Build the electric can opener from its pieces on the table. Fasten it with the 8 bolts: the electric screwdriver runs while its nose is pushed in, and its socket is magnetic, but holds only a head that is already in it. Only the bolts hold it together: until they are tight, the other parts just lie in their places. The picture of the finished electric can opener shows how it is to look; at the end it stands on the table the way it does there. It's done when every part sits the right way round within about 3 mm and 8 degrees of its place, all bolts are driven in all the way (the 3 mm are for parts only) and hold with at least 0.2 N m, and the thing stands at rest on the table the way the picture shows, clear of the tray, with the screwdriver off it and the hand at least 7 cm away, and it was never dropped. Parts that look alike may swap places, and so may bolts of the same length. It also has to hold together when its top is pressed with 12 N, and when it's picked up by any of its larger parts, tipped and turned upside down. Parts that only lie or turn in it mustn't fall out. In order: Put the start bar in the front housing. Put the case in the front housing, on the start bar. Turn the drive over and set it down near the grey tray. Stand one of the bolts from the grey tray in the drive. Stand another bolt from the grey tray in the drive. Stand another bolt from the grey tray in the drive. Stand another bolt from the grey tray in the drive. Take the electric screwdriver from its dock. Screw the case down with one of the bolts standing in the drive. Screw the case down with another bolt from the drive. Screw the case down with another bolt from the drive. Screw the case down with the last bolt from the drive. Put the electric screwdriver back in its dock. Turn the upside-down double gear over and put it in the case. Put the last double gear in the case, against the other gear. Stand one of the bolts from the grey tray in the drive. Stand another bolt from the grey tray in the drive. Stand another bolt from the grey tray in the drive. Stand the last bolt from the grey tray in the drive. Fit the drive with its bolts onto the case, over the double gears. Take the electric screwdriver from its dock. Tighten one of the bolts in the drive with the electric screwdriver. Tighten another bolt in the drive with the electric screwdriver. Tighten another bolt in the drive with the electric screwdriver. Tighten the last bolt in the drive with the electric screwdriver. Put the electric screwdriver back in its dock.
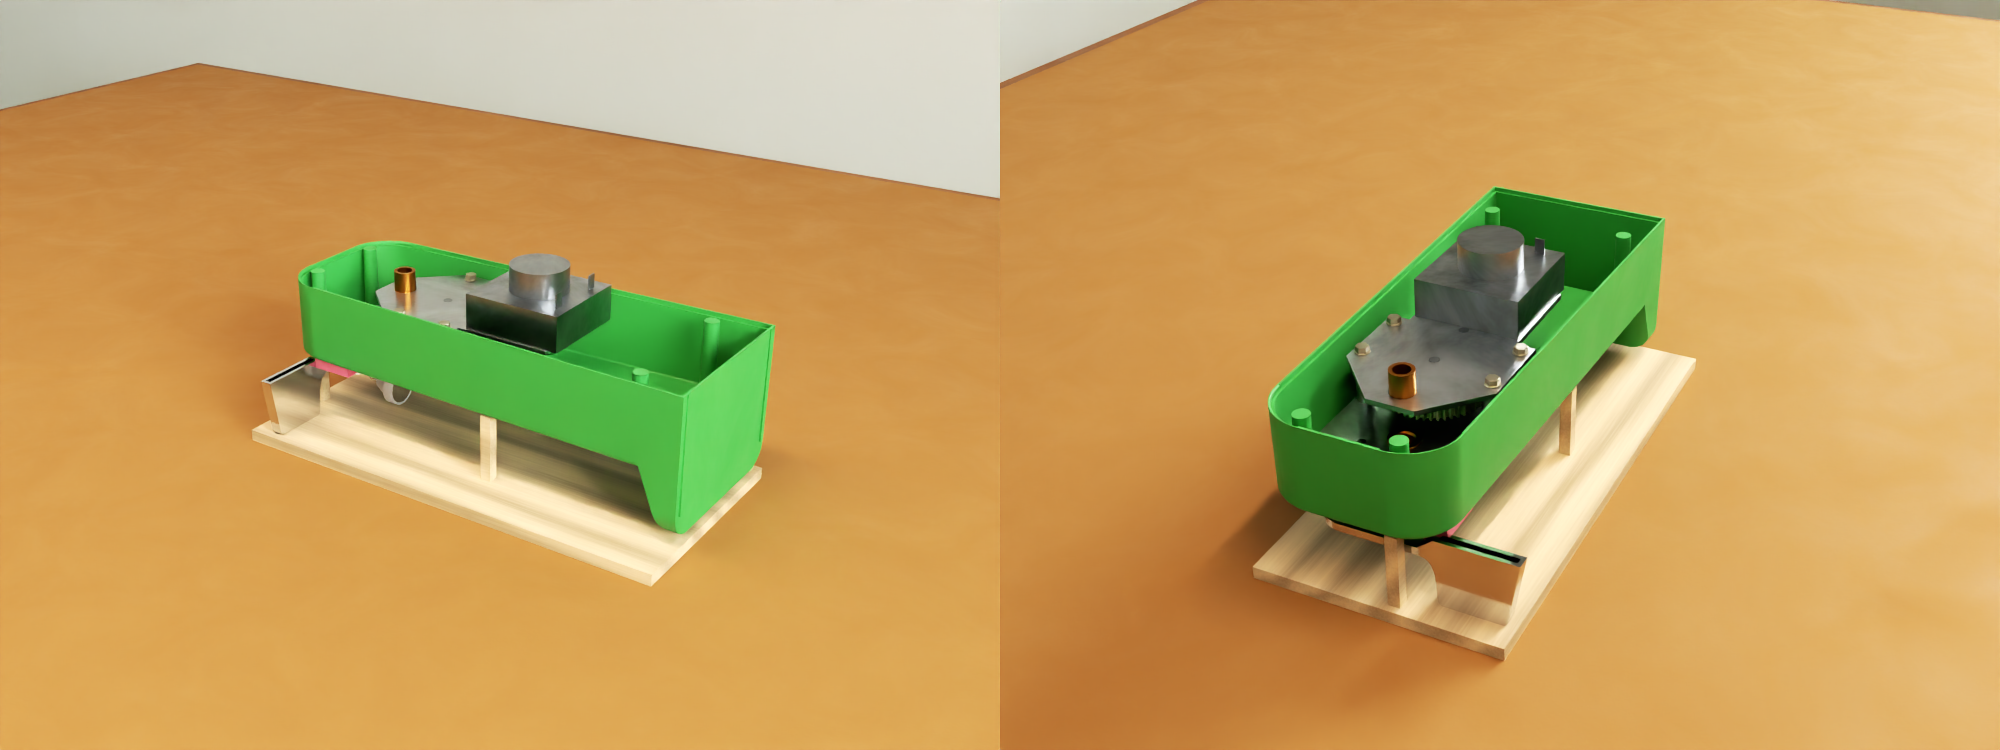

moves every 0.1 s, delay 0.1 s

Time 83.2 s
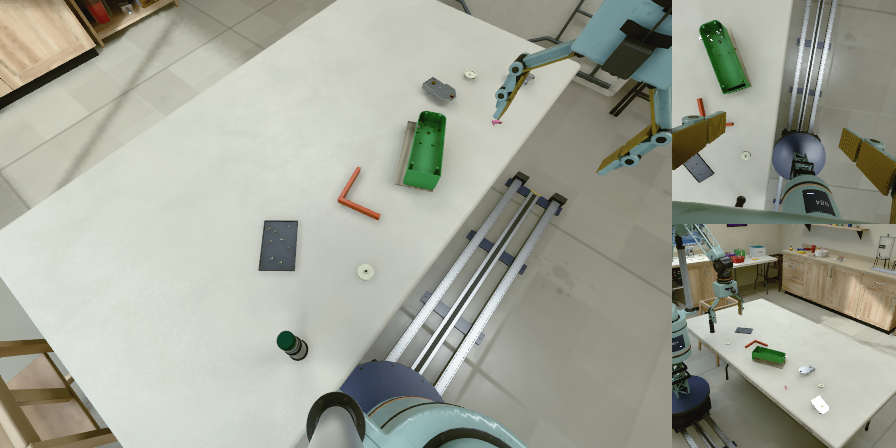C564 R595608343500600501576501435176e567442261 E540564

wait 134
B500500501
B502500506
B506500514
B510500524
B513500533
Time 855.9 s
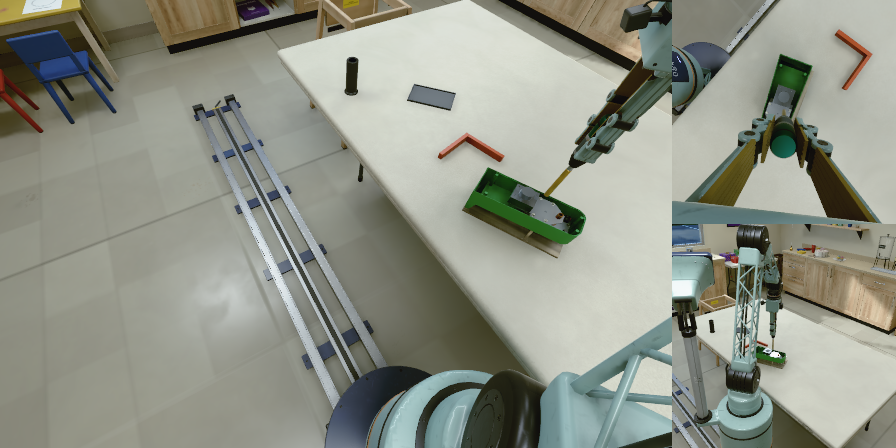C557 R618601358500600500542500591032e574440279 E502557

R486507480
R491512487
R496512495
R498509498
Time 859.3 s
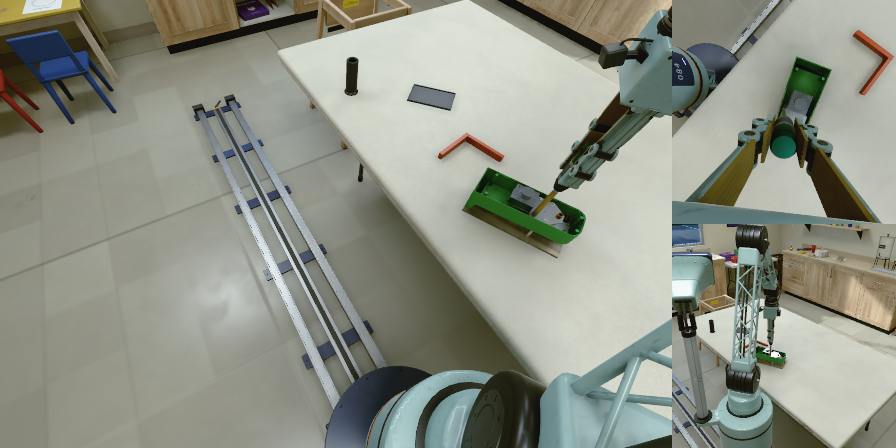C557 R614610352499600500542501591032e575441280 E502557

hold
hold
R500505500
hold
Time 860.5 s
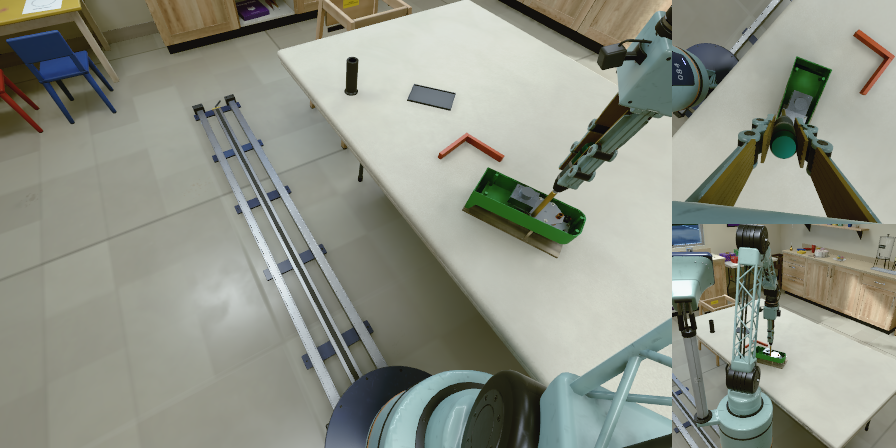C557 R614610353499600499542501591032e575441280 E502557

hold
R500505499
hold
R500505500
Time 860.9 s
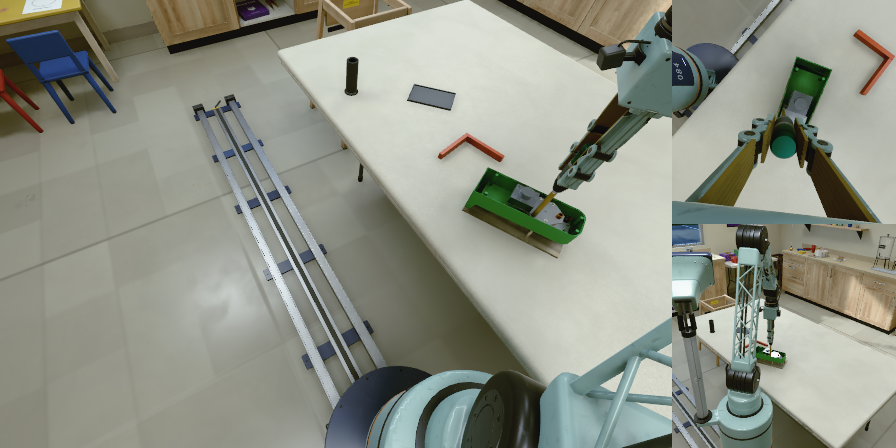C557 R614610352499600500542501591032e575441280 E502557

R499505500
R499506500
hold
hold
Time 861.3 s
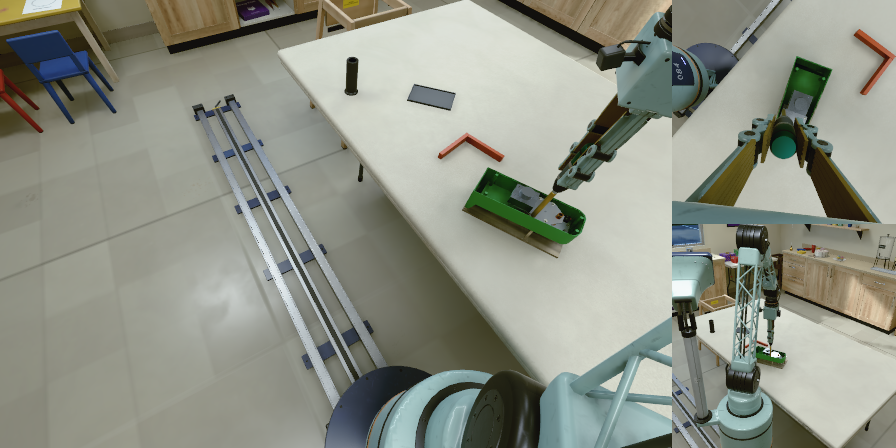C557 R613611353499600500542501591032e575441281 E502557

hold
hold
hold
hold
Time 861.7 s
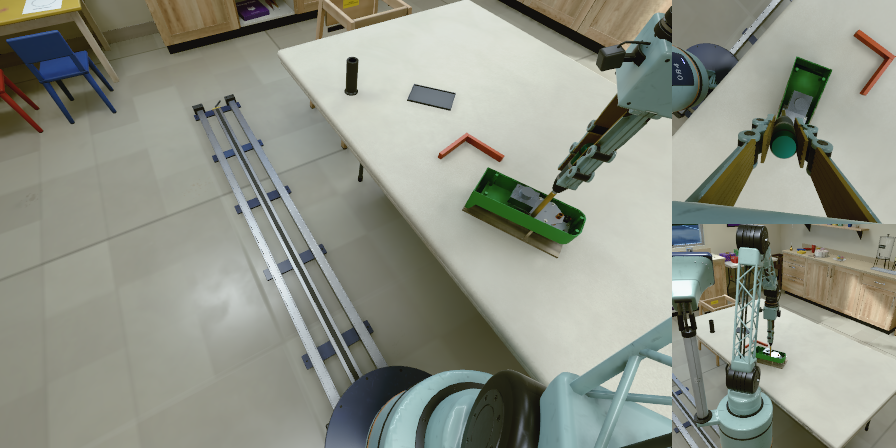C557 R613611353499600500541501591032e575441281 E502557

hold
hold
R500506499
hold
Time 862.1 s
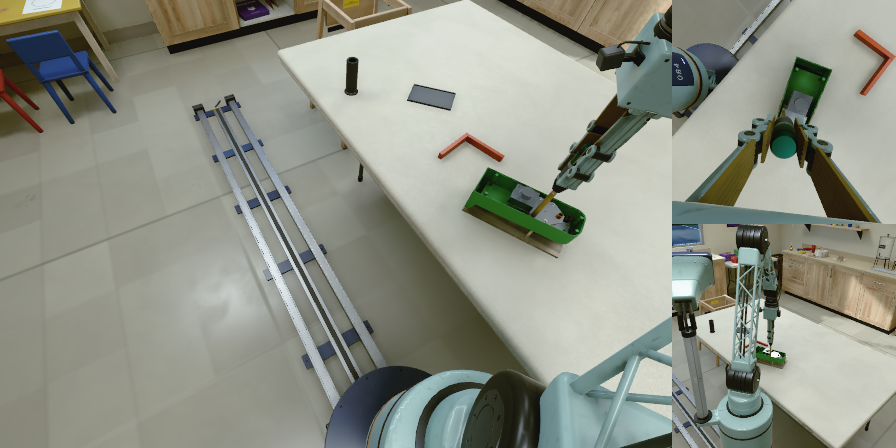C557 R614611353499600500542501591032e575441281 E502557

hold
hold
hold
hold
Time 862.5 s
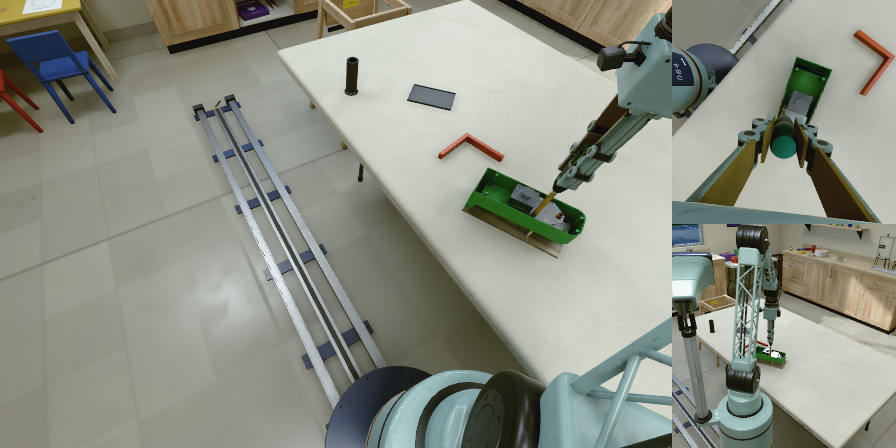C557 R614611353499600500542501591032e575441281 E502557

hold
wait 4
R500504500500499500500
R500501500500497500500
R500498500500496500500
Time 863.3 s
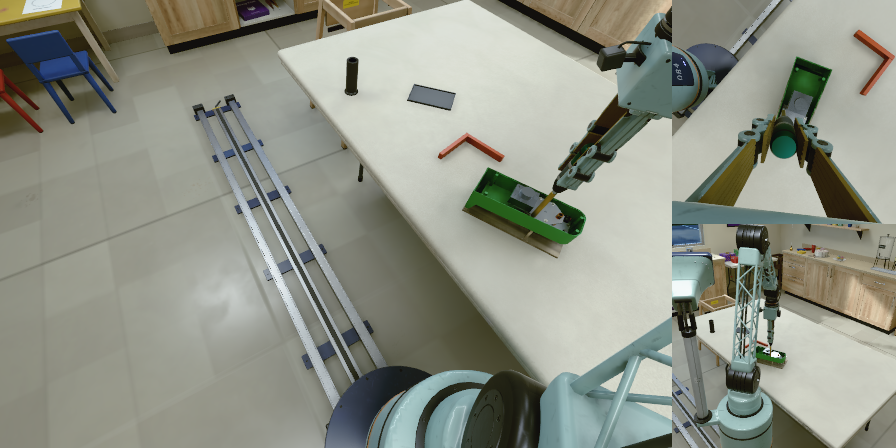C557 R614611353498600500541501591032e575441281 E502557

R500496500500496500500
R500495500500497500500
R500494500500498500500
R500493500
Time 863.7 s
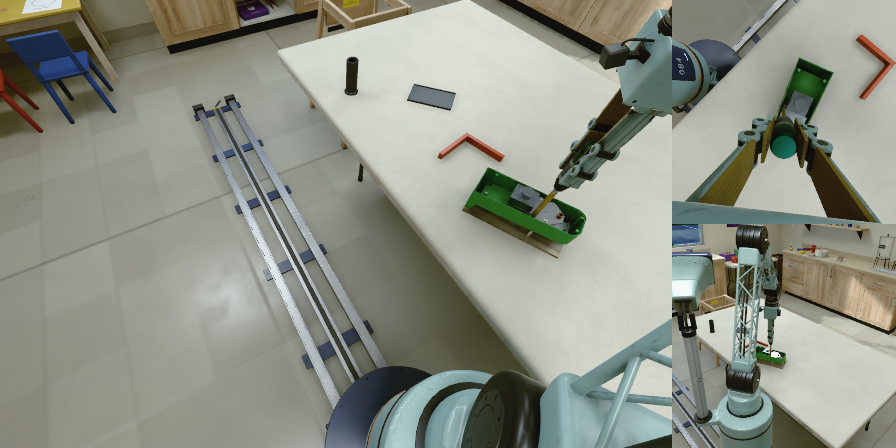C557 R614609352498600499536501593032e575441279 E502557

R500494500
R500494500
R500493499
R500494499
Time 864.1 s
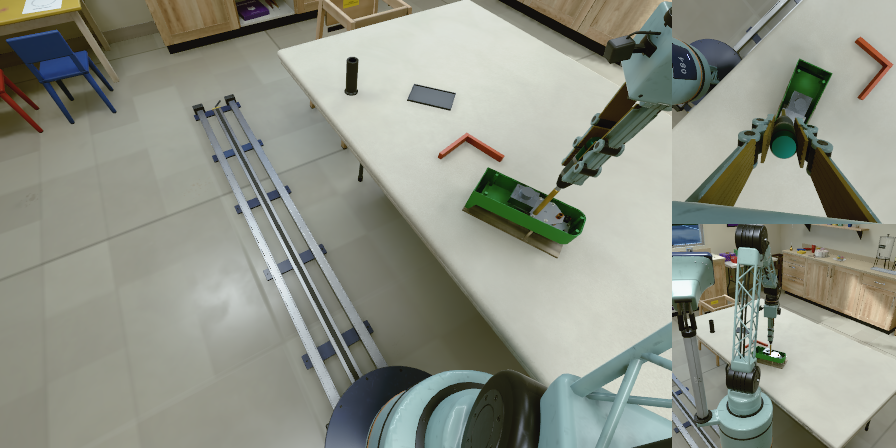C557 R614607352499600499536501593032e574440278 E502557

hold
hold
hold
hold
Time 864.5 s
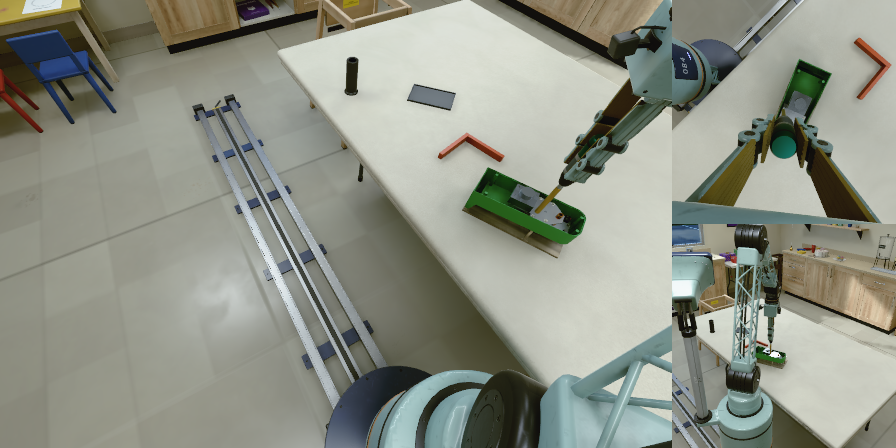C557 R614606352499600499536501593032e573440277 E502557

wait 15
R501497500
R503492498
R507490494500501500500
R513496489501502500500
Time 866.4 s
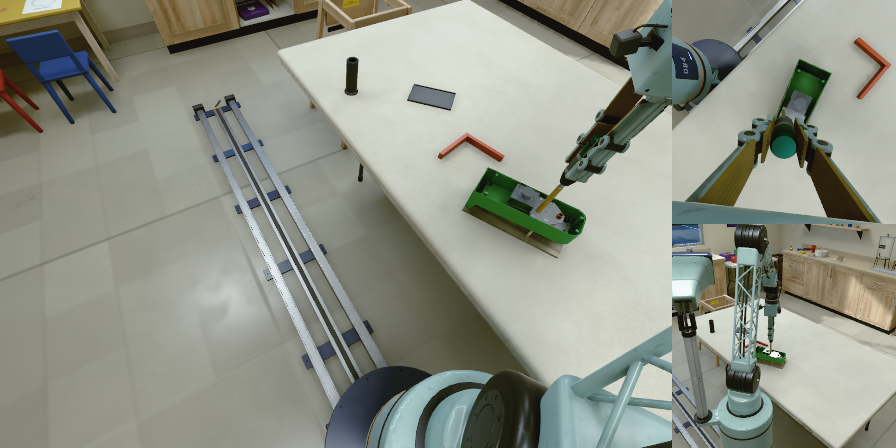C557 R614604352499600499536501593032e573440275 E502557

R515505489501502499500
R510510492
R503509497
R500505500
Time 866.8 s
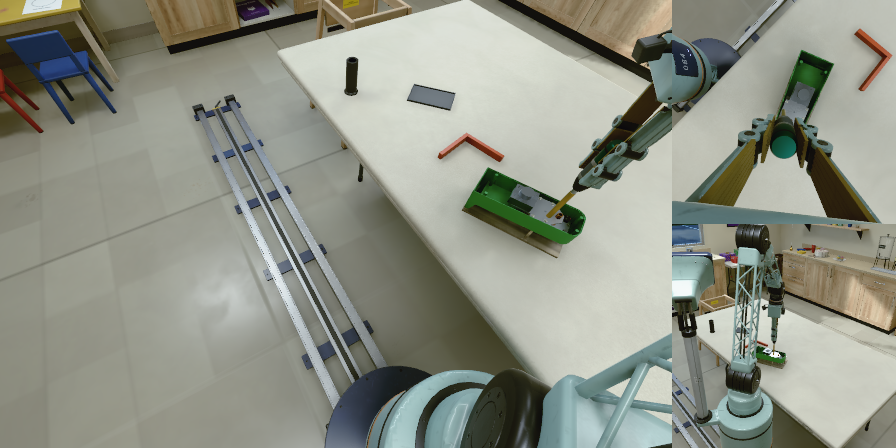C557 R619606348498600501538500592032e575440275 E502557

hold
hold
hold
hold
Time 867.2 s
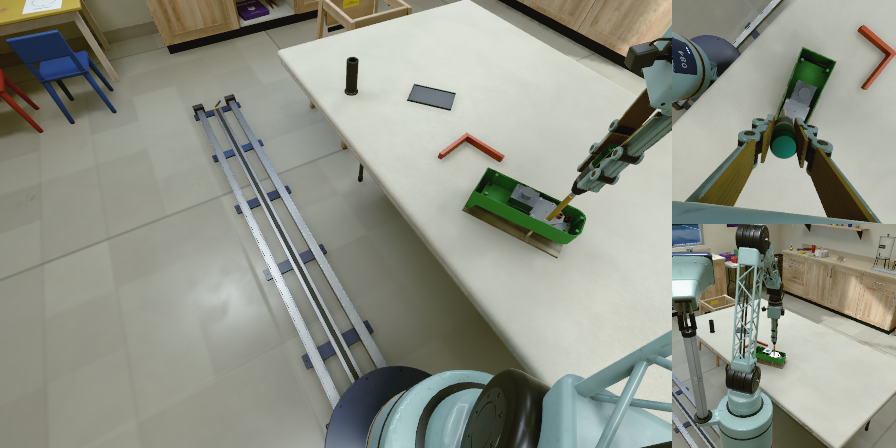C557 R619607348500600500538500592032e575440275 E502557

hold
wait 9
R500501500
R500503500
R500503501
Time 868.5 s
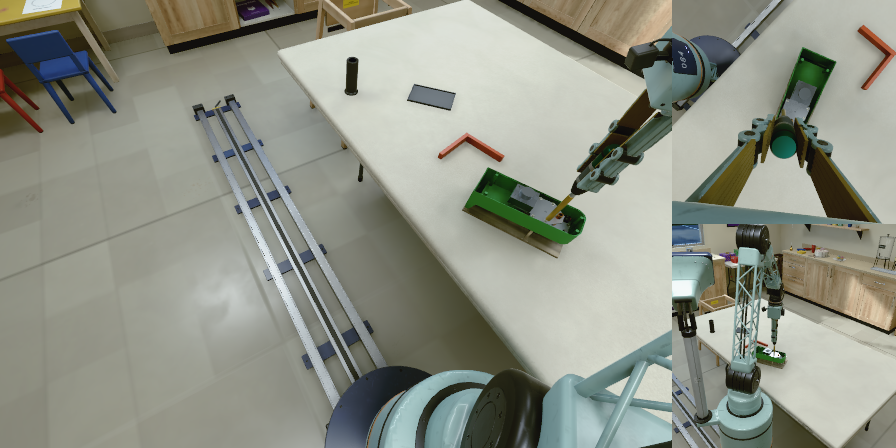C557 R619608348499600500538500592032e575440276 E502557

R499503500
R500503500
R500503500
R500503500
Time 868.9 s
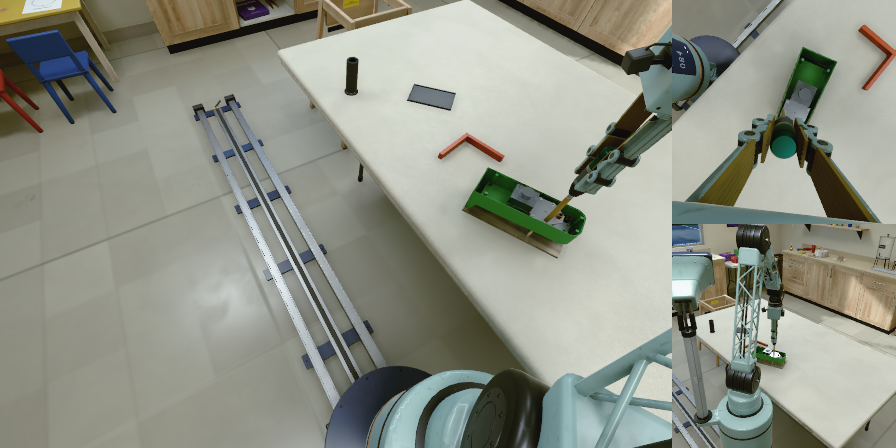C557 R619609348499600500538500592032e576440277 E502557

hold
R500503500
R500503500
hold
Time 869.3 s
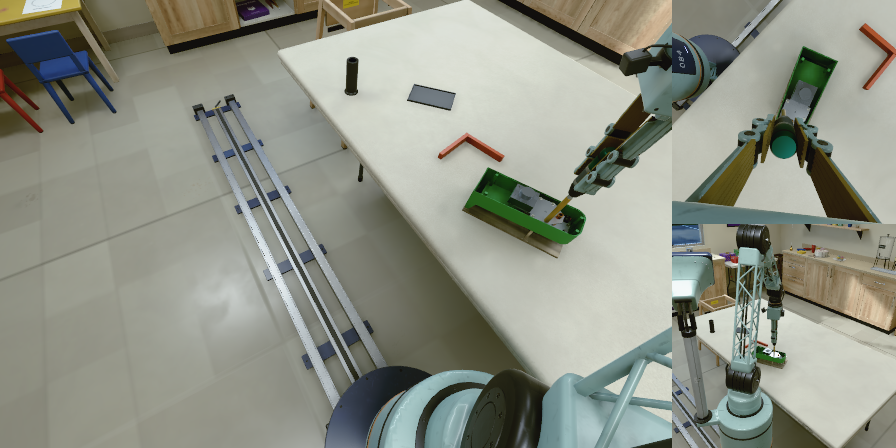C557 R619609348500600500538500592032e576440277 E502557

R500503500
hold
R500504500
hold
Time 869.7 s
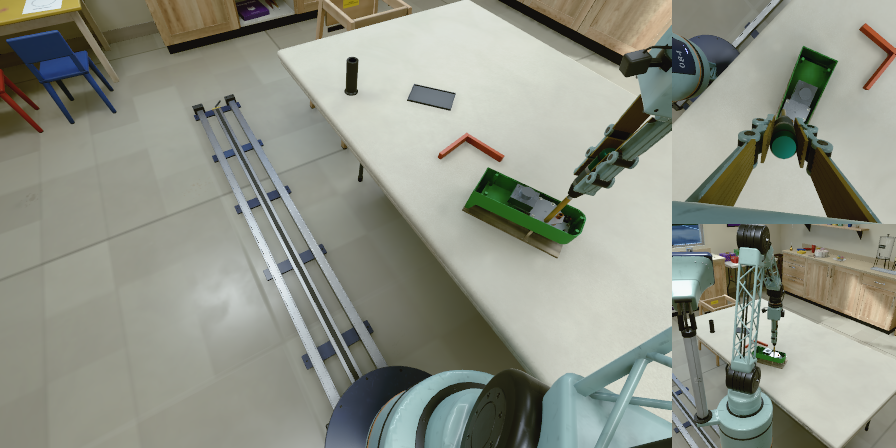C557 R619610348499600500538500593032e576440278 E502557

hold
R499503500
R500504500
R500504500
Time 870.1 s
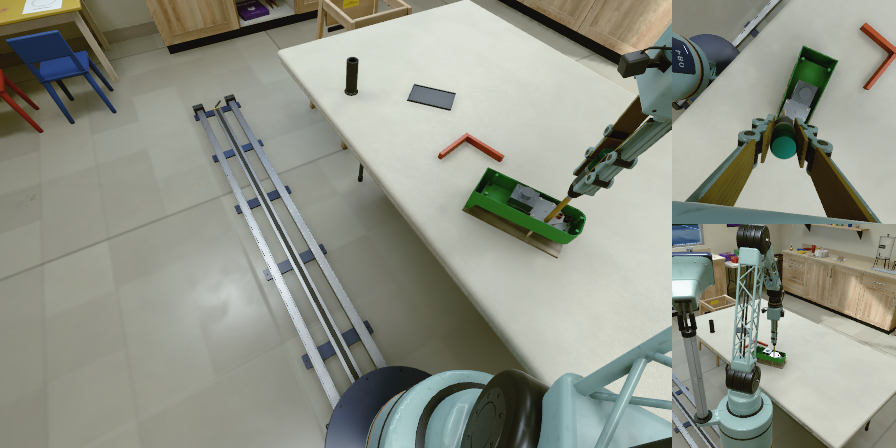C557 R619610348499600500538500593032e576441278 E502557

hold
R499504500
hold
hold
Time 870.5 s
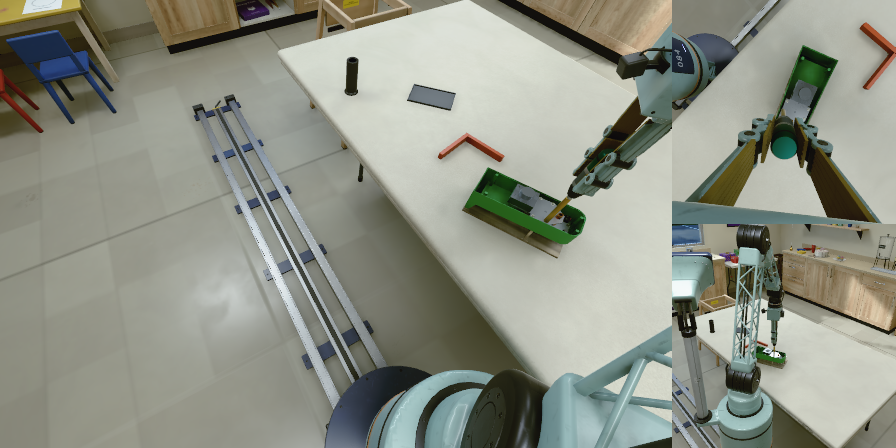C557 R619610348500600500538500593032e576440278 E502557

R500504500
hold
hold
R500504499
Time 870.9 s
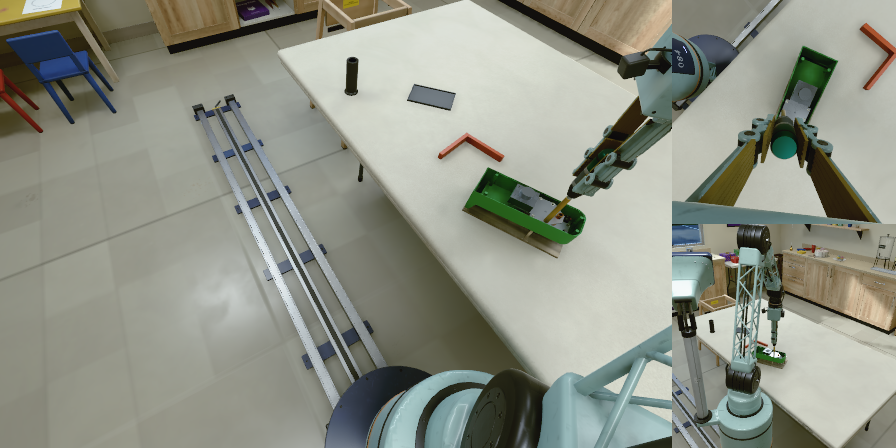C557 R619610348500600500538500593032e576441278 E502557

R500504499
hold
R499504500
hold
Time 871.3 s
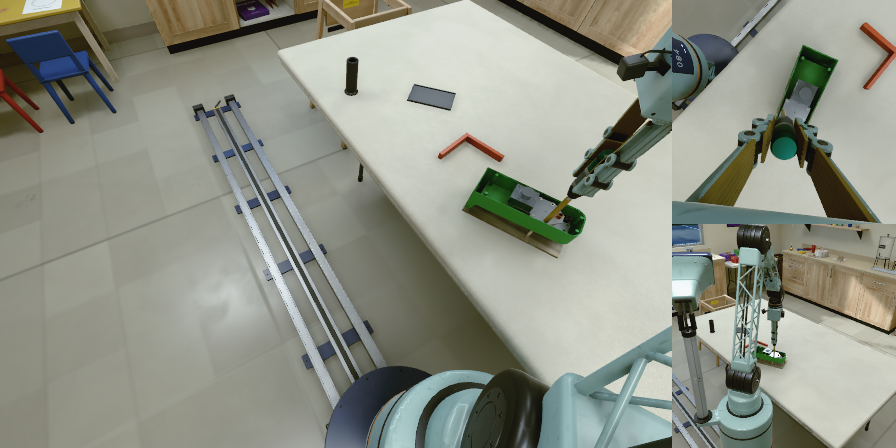C557 R619611348500600501538499592032e576441278 E502557

R500504500
R500505500
hold
hold
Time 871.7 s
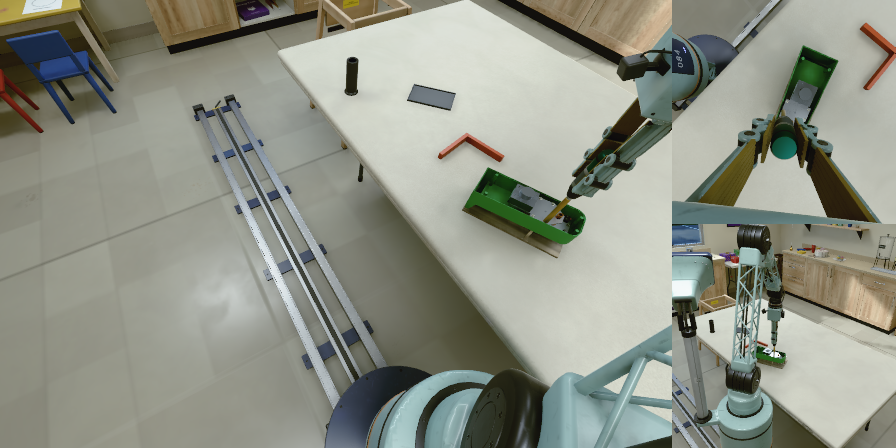C557 R619611348499600500538500592032e577441278 E502557

hold
hold
hold
R500505500
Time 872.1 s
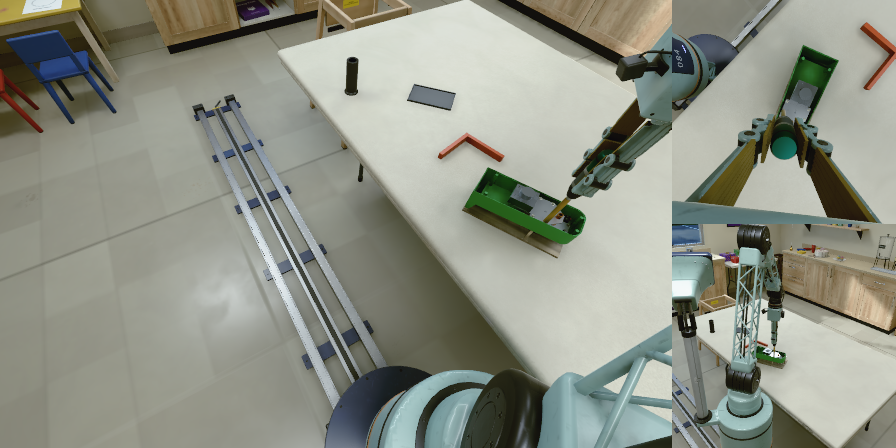C557 R619611348499600500538500593032e577441278 E502557

hold
hold
hold
hold
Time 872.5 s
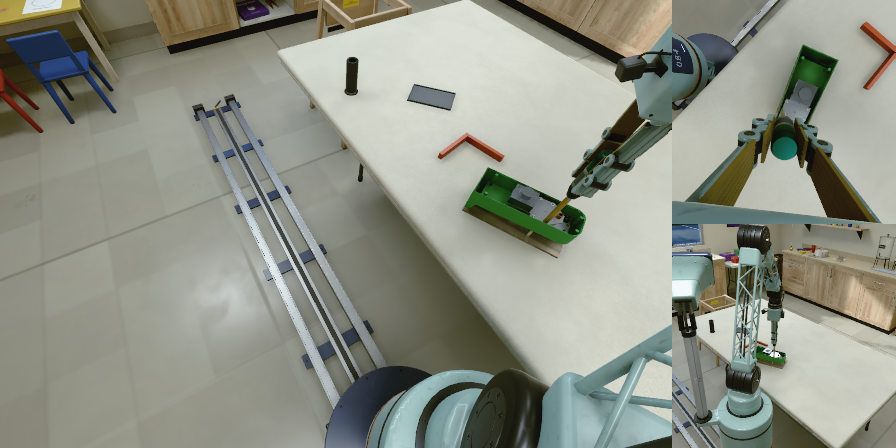C557 R619611348500600501537499593032e576441278 E502557

hold
hold
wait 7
R500503500
R500500500500498501500
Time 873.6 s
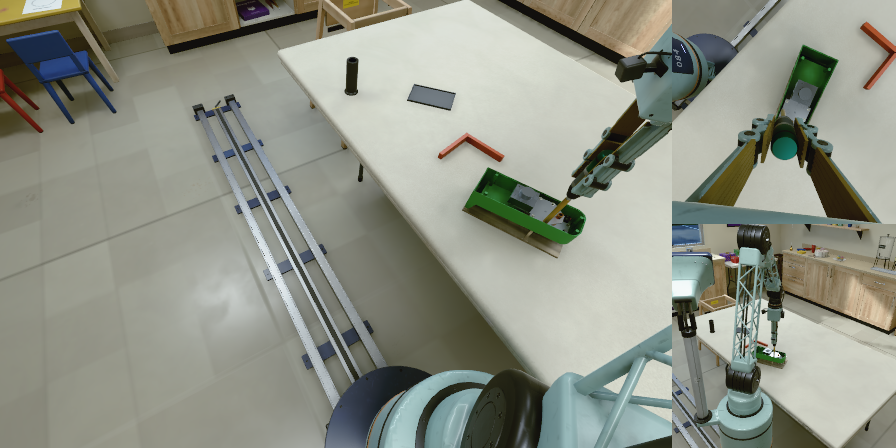C557 R619611348500600501538499592032e576441278 E502557

R500497500500496501500
R500495500500496501500
R500495500500496500500
R500494500
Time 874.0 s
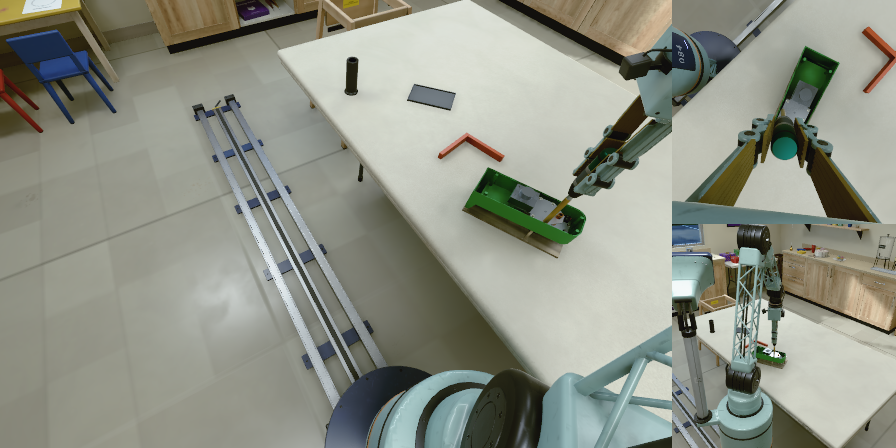C557 R619610348499600500533500594032e576440277 E502557

R499493500
R499494500
R500493500
R501493501
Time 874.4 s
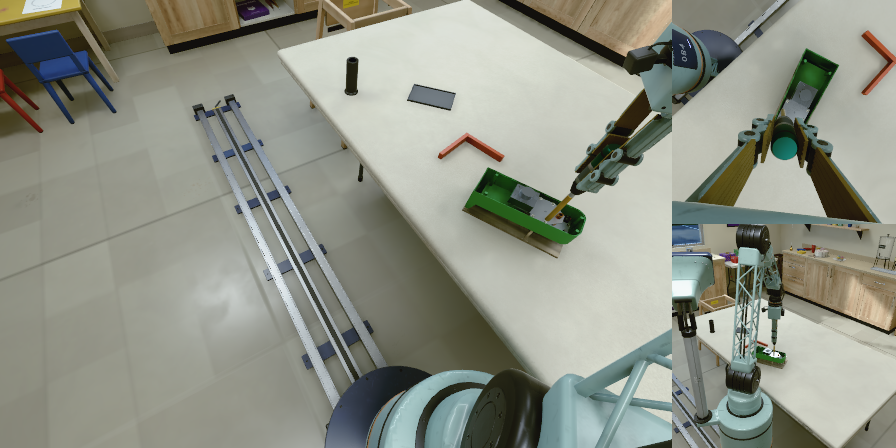C557 R619607348500600501532500595032e575440276 E502557

R500494500
R500497500
hold
hold
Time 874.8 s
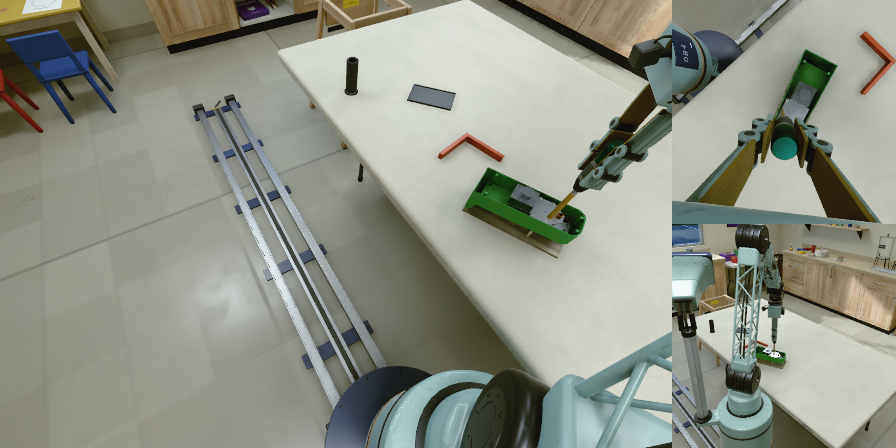C557 R619606348500600500532500595032e574440275 E502557

hold
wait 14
R499495501
R499489502
R495481507
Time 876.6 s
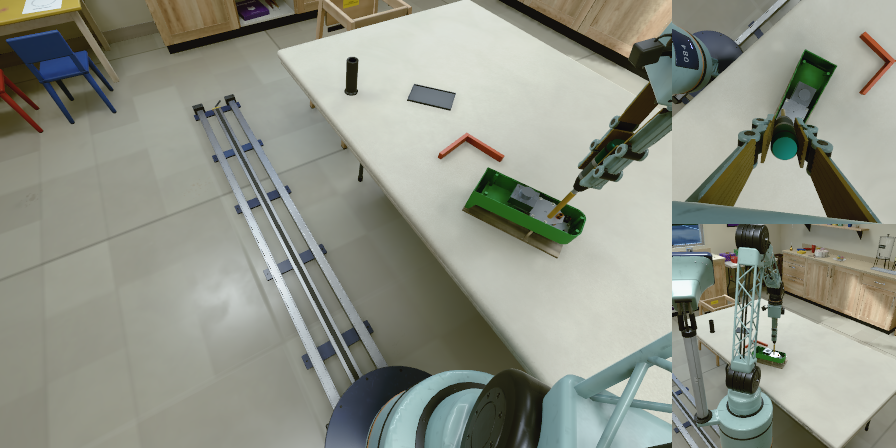C557 R619604349500600500532500595032e574439274 E502557

R490475515
R483472524
R477474533
R474478539
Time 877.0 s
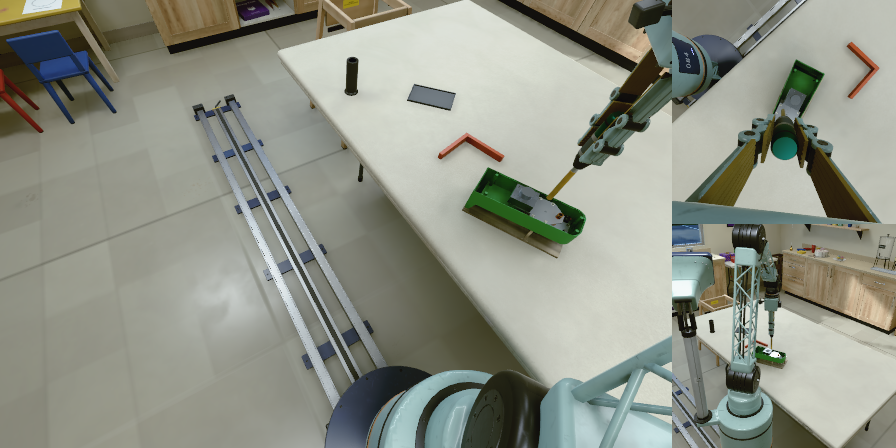C557 R612594358501600500532500595032e569439273 E502557

R472482541
R471486542
R470490543
R469492544
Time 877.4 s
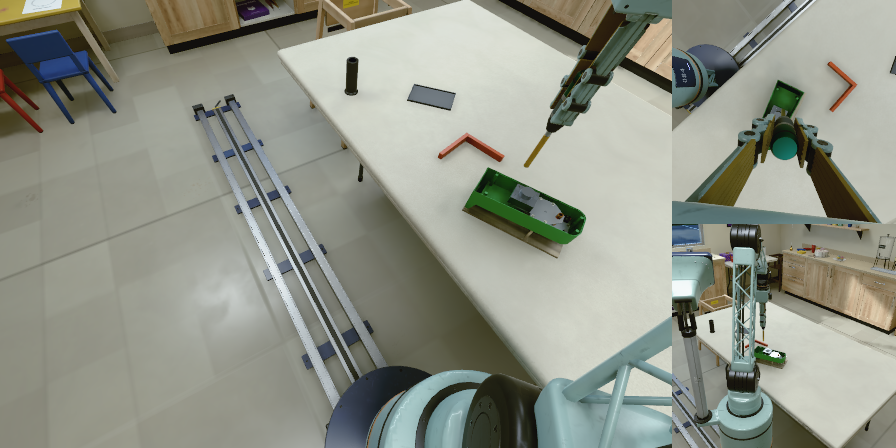C557 R601587375501600499532500595032e567440281 E502557

R467492544
R467492544
R468493544
R469494544
